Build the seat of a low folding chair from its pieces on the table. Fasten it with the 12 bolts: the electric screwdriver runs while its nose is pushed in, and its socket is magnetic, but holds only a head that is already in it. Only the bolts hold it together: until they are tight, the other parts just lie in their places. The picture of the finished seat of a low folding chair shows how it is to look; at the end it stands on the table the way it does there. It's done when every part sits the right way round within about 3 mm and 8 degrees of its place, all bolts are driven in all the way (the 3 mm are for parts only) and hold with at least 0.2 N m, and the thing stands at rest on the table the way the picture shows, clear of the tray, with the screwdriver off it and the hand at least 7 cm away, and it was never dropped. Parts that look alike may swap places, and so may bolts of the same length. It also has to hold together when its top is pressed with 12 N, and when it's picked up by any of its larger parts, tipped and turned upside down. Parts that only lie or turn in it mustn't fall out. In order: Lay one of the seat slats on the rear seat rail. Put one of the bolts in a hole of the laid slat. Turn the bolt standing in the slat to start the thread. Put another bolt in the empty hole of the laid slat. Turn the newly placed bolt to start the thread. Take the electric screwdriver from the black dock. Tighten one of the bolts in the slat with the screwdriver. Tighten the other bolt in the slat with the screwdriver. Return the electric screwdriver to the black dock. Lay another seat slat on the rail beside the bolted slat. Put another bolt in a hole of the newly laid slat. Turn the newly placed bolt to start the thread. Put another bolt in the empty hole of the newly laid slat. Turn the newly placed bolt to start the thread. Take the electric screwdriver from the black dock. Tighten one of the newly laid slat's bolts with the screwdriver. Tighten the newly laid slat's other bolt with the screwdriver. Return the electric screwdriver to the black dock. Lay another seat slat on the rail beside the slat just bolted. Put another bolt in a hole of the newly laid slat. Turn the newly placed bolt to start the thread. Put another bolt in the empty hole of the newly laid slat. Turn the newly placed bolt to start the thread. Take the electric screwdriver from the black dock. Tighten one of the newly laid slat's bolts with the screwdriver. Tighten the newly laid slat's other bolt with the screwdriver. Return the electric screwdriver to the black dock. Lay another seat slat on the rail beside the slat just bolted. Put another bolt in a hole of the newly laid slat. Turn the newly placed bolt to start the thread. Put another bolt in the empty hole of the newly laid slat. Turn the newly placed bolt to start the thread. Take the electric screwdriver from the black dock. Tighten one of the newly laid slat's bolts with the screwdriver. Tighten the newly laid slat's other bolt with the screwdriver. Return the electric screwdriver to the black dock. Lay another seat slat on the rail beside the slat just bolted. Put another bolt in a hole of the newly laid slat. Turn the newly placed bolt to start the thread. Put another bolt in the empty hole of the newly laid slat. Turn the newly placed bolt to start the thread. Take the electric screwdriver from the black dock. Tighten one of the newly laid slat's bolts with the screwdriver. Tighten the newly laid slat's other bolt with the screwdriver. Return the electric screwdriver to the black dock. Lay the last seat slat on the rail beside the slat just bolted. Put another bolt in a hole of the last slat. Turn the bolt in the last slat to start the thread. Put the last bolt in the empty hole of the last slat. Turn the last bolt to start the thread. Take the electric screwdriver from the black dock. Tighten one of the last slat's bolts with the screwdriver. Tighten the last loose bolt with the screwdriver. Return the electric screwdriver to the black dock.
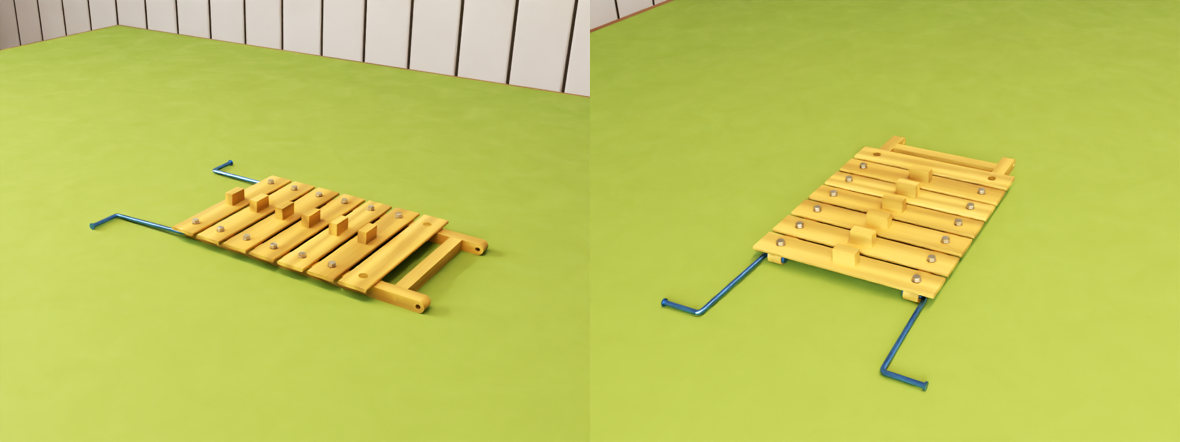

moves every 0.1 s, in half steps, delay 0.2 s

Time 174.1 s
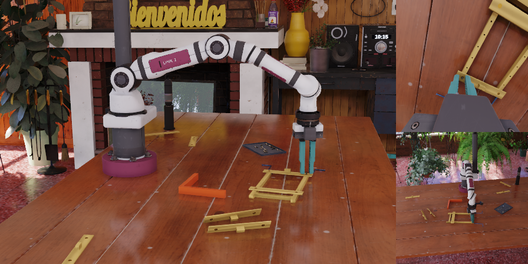C513 R578625641500600499401500489014

R498500500500390502500
R500500500500388500500
R502500500500388500500
R500500500498390500500
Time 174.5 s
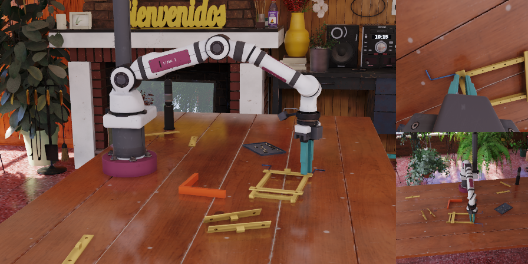C513 R577625640502600499449500414014

R500500500498388500500
R500500500500388500500
R500500500500408502494
R500500500500448500500
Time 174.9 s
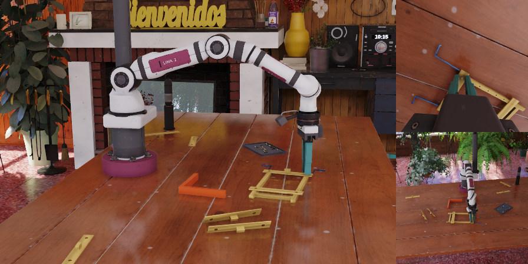C513 R578625639503600500529499404014

R500500500
hold
hold
hold
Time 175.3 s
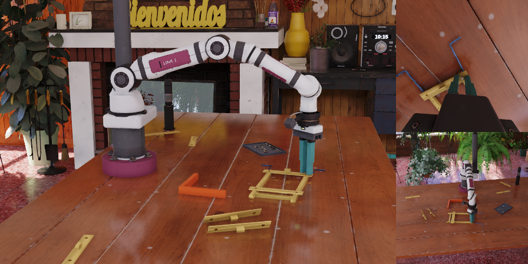C513 R578625638502600501558499419014

R500500500500500500497
hold
R500500500500518500500
R500500500500560500500
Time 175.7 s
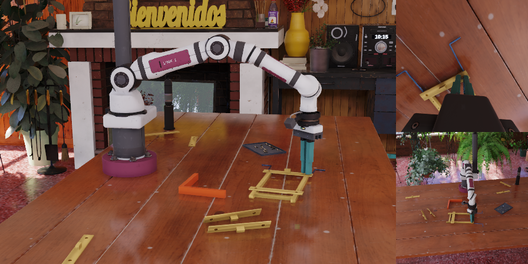C513 R578625638502600501558499419006

R500502500500594500500
R500502500500608500500
R500502500500610500500
R500502500500610500500
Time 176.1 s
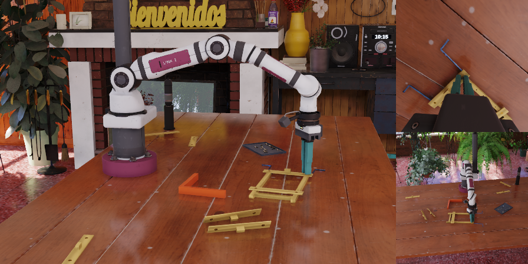C513 R578625639502600500523499403006

R500502500500612500500
R500502500500612500500
R500502500500612500500
R500502498500612500500
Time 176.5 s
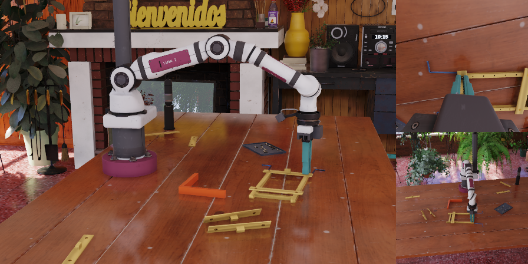C513 R577625640501600498436499423006

R500502498500610498500
R500502498500610498500
R500502500500610500500
R500500500500610500500
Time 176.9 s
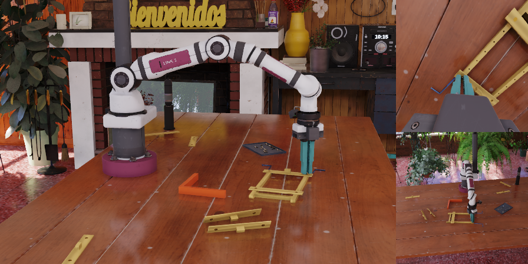C513 R578625641500600498401500484006

R500500500500612500500
R500502500500612500500
R500500500500612500500
R500500500500612500500
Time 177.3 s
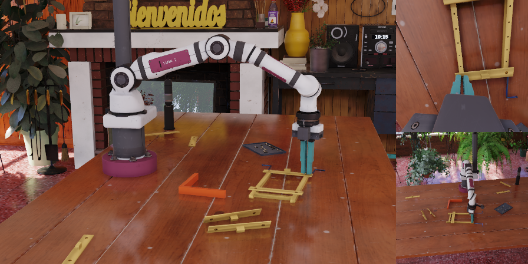C513 R579625641498600499428499569006

R500500500500610500500
R500500500500610500500
R500500500500594500510
R500500500500552500500
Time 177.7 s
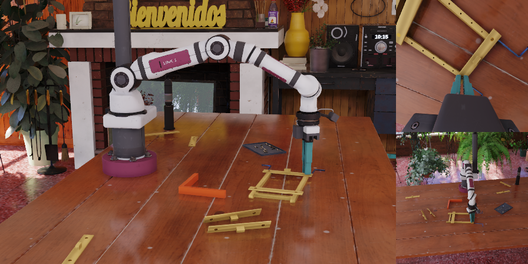C513 R580625640498600501502499600006

hold
hold
hold
hold
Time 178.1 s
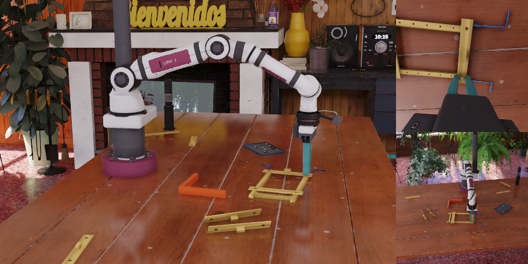C513 R580625640499600502535499594016

hold
hold
hold
hold
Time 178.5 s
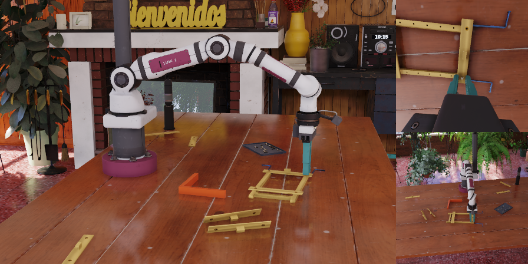C513 R580625640499600502534499594016

hold
hold
hold
hold
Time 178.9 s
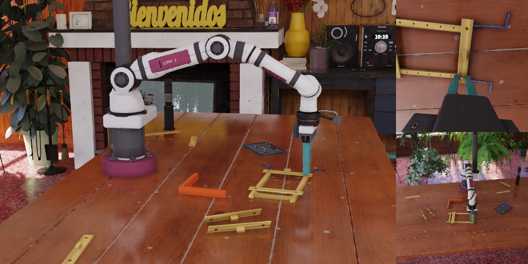C513 R580625640499600502534499594016

hold
hold
hold
hold
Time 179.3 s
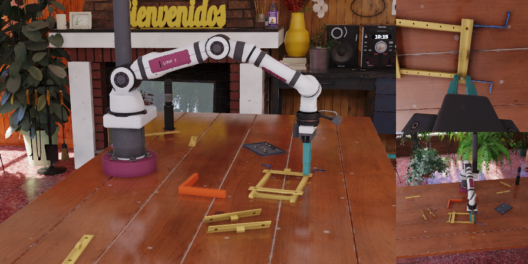C513 R580625640499600502534499594016

hold
hold
hold
hold
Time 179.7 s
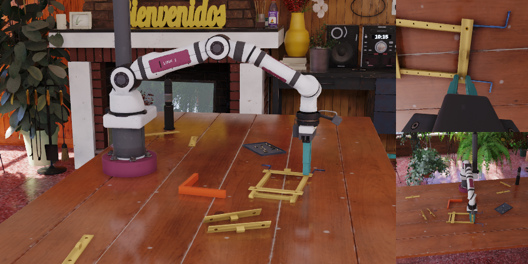C513 R580625640499600502534499594016

hold
hold
hold
hold
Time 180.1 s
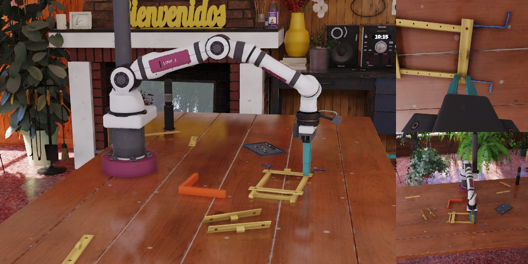C513 R580625640499600502534499594016

hold
hold
hold
hold
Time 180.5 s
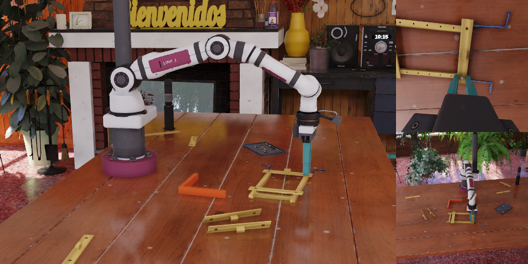C513 R580625640499600502534499594016

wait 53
R500498500
R500494500
R500488500
R498486502
R496484511500498500500
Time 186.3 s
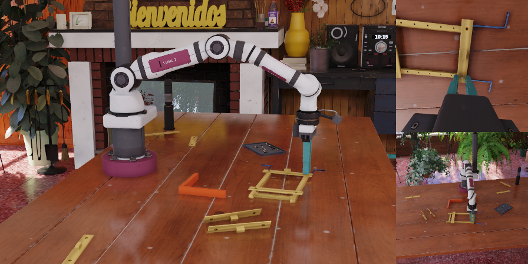C513 R580624640499600502534499594016

R493482525500494502500
R489482547500490502500
R483484566500484502493
R477486585499476504500
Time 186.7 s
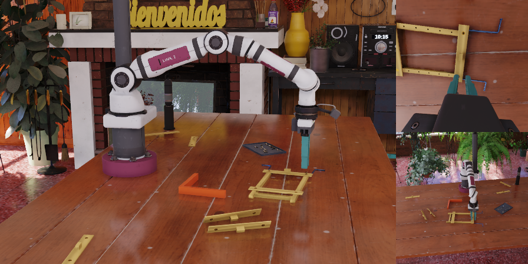C513 R579620645498600501530499595016

R475488597499472506500
R474494603501468506500
R471496604501464506500
R471498606500460508500
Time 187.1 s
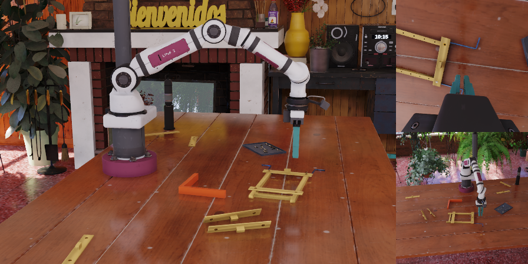C513 R574618665496600499511501599008

R471500606500458508500
R472502602500460508500
R472502599500460508500
R474504599501460506500
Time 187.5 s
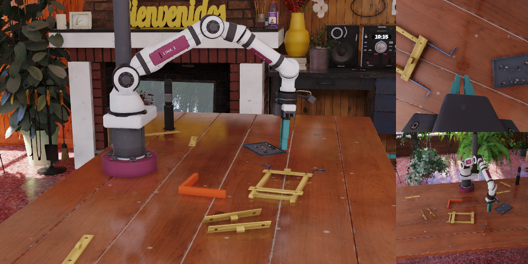C513 R567618688491600496481502598008

R474508601501464506500
R474512601501468506500
R473516595501470506500
R477518583501476504500
